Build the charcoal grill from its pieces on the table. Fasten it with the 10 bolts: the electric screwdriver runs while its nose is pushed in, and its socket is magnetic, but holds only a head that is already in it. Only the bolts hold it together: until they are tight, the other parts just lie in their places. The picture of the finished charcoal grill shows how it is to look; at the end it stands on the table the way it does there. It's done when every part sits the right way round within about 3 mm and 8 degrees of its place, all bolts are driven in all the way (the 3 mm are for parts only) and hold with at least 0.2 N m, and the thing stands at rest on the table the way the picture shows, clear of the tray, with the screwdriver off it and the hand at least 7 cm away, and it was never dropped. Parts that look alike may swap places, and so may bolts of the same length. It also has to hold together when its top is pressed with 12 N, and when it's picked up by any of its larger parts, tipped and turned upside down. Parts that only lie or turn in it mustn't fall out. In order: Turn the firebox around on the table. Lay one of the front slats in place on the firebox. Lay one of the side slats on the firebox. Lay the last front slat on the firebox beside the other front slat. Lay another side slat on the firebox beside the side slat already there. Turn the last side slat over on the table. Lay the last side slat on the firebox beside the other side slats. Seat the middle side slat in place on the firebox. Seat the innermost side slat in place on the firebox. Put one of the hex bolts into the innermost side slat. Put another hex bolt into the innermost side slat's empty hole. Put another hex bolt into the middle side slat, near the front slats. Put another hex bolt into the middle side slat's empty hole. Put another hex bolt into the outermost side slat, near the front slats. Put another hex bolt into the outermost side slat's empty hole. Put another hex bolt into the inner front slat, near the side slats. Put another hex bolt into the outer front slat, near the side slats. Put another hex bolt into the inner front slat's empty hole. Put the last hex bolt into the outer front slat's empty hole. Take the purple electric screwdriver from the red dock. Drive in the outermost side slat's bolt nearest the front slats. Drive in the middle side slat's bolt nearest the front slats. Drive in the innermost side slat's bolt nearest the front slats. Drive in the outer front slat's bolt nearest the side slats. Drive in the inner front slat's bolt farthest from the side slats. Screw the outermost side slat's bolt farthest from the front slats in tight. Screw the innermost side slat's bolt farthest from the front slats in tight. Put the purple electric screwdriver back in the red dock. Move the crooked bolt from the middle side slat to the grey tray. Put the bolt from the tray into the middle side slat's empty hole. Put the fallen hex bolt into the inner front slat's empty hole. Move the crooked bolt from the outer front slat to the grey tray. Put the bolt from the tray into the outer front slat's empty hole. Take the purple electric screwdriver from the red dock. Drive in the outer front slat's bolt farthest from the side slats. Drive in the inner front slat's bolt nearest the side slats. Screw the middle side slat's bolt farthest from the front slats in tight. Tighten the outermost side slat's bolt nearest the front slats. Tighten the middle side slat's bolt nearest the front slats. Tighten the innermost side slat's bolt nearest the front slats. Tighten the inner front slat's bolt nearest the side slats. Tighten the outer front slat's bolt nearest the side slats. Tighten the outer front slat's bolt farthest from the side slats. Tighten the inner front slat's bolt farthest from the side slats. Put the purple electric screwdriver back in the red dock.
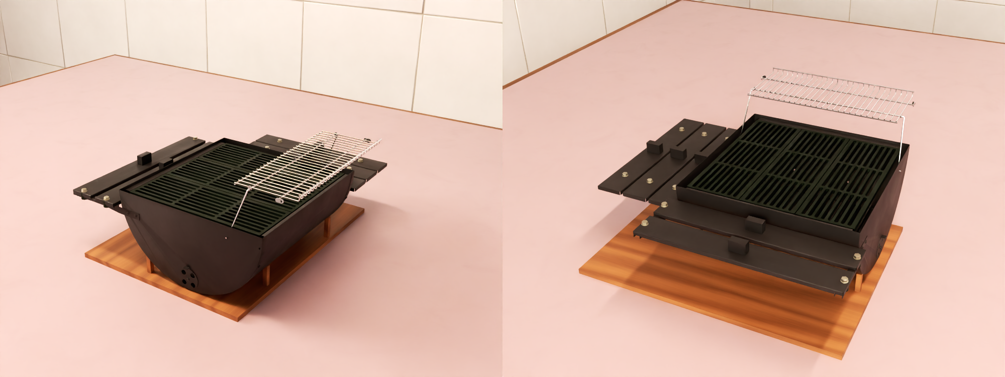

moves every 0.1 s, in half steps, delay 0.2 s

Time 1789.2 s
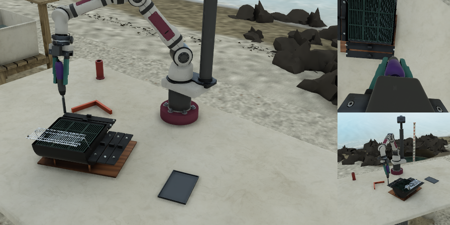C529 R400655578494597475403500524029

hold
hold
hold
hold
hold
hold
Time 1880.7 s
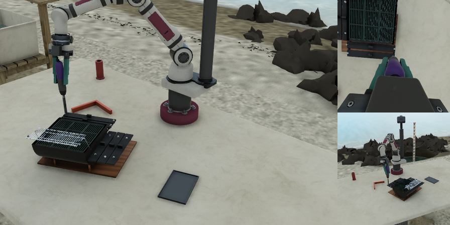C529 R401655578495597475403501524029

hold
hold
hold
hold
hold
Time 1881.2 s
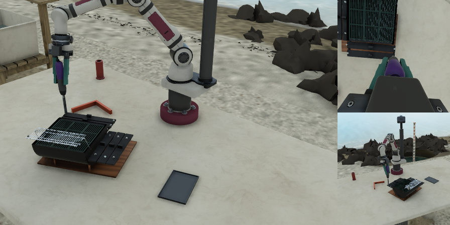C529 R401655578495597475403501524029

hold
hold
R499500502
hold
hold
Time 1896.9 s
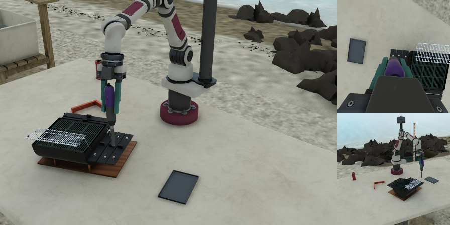C529 R457648509495597475403501524029

R500528503
R502528501
R500522500
R500516500
R500508500
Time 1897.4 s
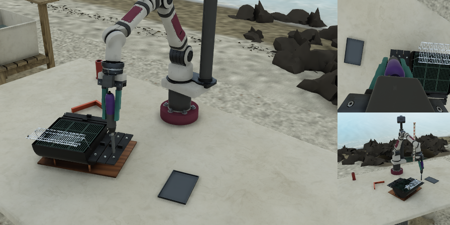C529 R457655510495596474403501524029

R500504500
hold
hold
hold
hold
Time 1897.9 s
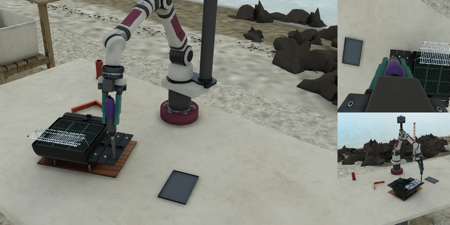C529 R457657510495596474403501524029

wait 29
R500498500503500500500
R500498500504500498500
R498498499
R497498497
R498498496
hold
hold
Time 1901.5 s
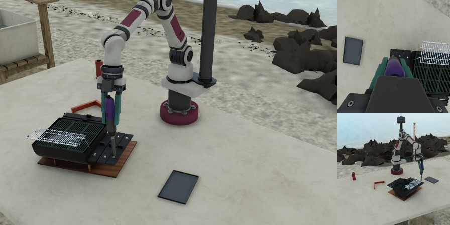C529 R457657509495597475403502525029

hold
hold
hold
hold
hold
hold
hold
hold
hold
hold
hold
hold
R500500500
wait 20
R500502500
R500504500
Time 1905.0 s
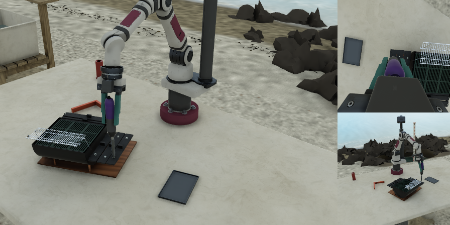C529 R457657509495597475403502524029

R500506500
R500506500
R500508500
hold
R500506500
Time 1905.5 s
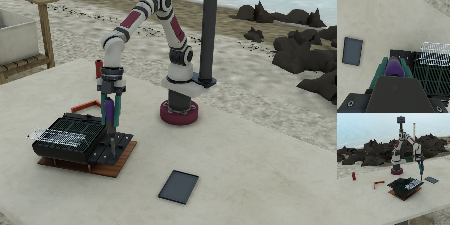C529 R457658509495597475403502524029

hold
hold
hold
R500504500
hold
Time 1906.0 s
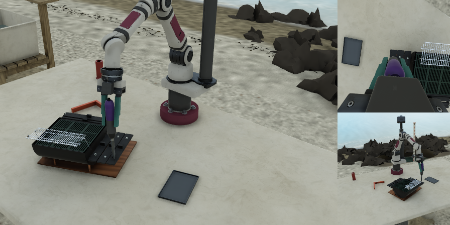C529 R457659509495597475403502524029

R501504498
hold
hold
R500502500
R499500502
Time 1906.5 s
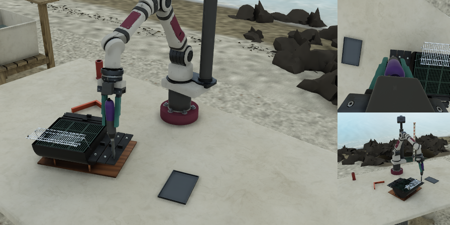C529 R457659509495597476403501524029

hold
R500500500
hold
hold
hold
hold
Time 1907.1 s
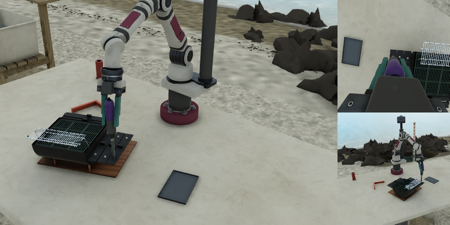C529 R457658509495597475403502524029

hold
hold
hold
hold
hold
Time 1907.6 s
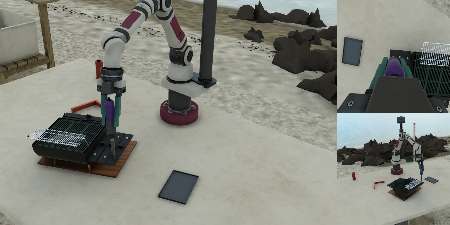C529 R457658509495597475403502524029

hold
R500502500
R500504500
R500506500
R500508500
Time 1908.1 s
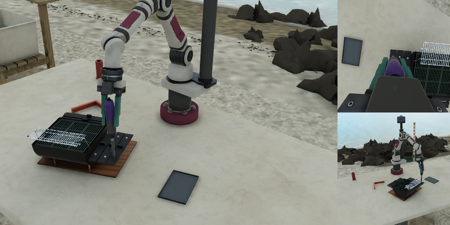C529 R457658509495597475403502524029

R500510500
hold
R500508500
R500508500
R500510500
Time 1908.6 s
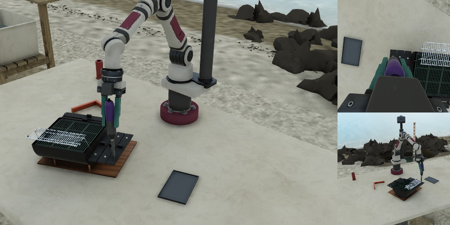C529 R457659509495597475403502524029

hold
hold
hold
R500508500
hold
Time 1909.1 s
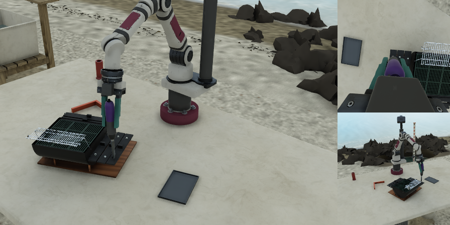C529 R457660509495597475403502524029

R500510500
hold
hold
hold
hold
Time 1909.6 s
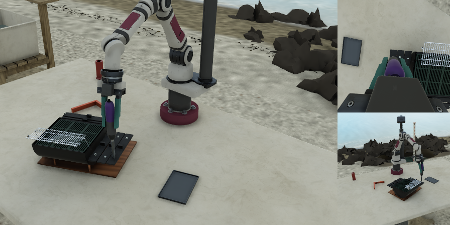C529 R457660509496597475403502524029

hold
hold
hold
hold
hold
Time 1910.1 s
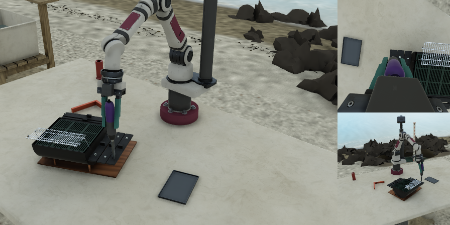C529 R457660509496597475403502524029

hold
hold
hold
hold
hold
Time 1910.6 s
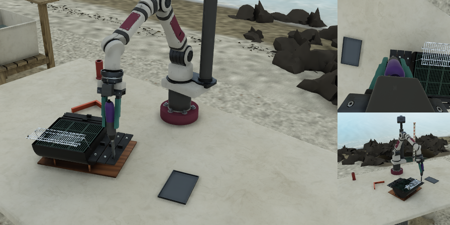C529 R457660509496597475403502524029

hold
hold
hold
hold
hold
hold
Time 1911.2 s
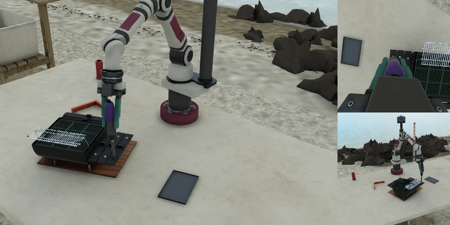C529 R457660509496597475403502524029

R500508500
R500510500
hold
hold
hold
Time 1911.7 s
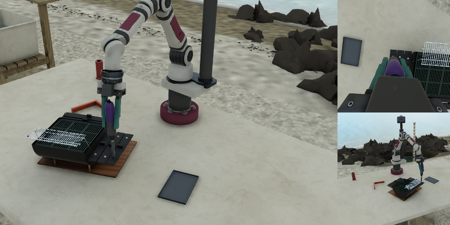C529 R457660509495597475403502524029

hold
hold
hold
hold
hold
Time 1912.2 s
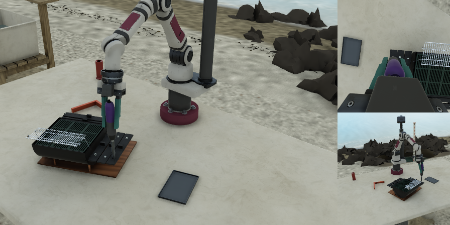C529 R457660509495597475403502524029

hold
hold
hold
hold
hold
hold
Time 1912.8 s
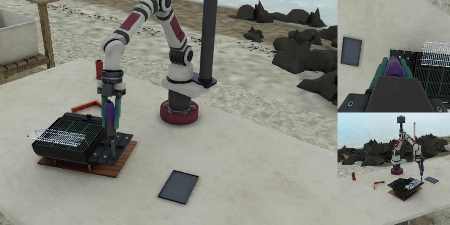C529 R457660509495597475403502524029

hold
hold
hold
R500506500
R500500500
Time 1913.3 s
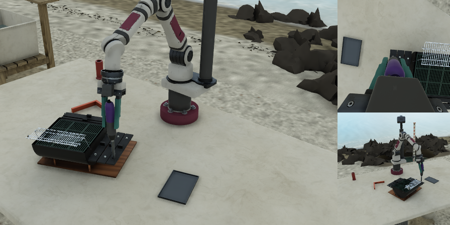C529 R457660509495597475403502524029

R500494500
R500496500
hold
R501500498
hold
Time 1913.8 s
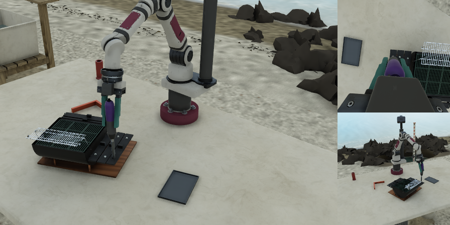C529 R457659509495597475403502524029

hold
R502500501
R500500503
hold
R497500500
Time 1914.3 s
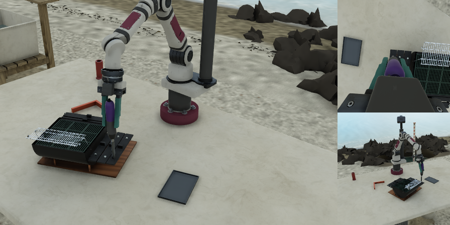C529 R457659509495597475403501524029

R497500497
hold
R501500498
hold
R502500501
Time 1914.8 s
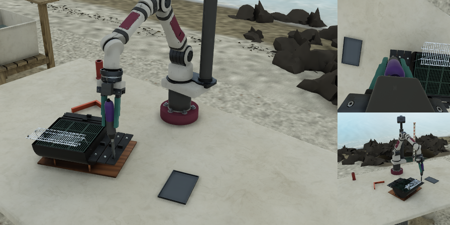C529 R456659509496597476403502524029

hold
R500502500
hold
R500506500
hold
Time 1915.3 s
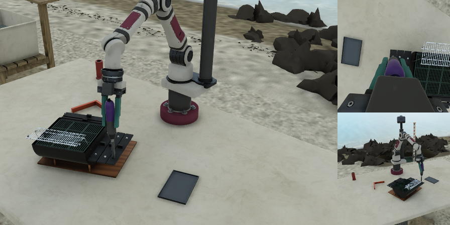C529 R457659509495597475403502524029

R500506500
R500506500
hold
R500506500
hold
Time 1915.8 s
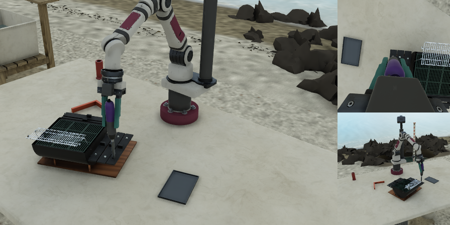C529 R457660509495597475403502524029

hold
R500506500
R500508500
hold
hold
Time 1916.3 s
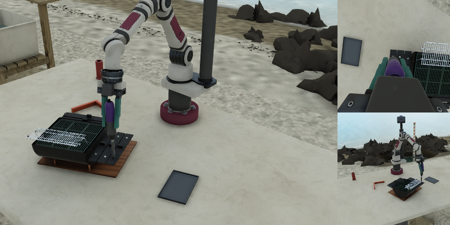C529 R457660509495597475403502524029

hold
hold
hold
hold
hold
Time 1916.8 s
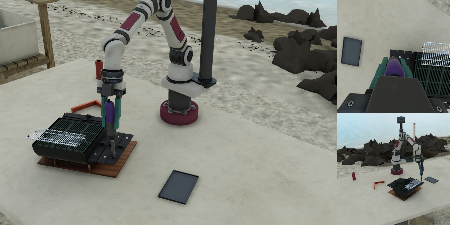C529 R457660509495597475403502524029

hold
hold
hold
hold
hold
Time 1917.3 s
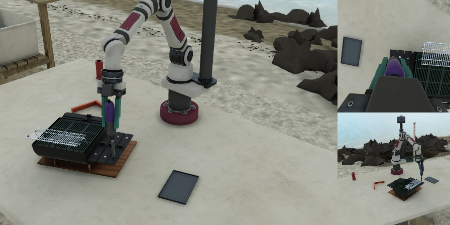C529 R457660509495597475403502524029

hold
hold
hold
hold
hold
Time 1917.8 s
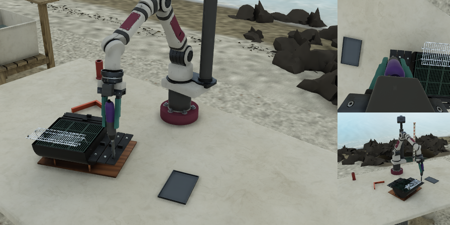C529 R457660509495597475403502524029

hold
hold
hold
hold
hold
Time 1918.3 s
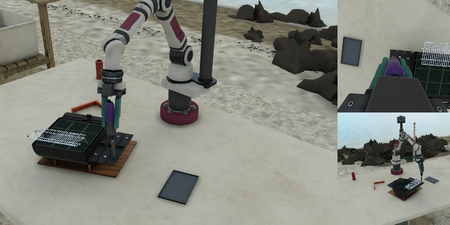C529 R457660509495597475403502524029

hold
hold
hold
hold
hold
hold
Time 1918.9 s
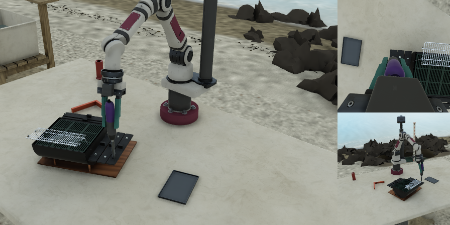C529 R457660509495597475403502524029

hold
hold
hold
hold
hold
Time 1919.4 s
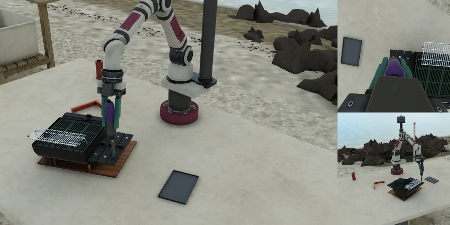C529 R457660509495597475403502524029

hold
hold
hold
hold
hold
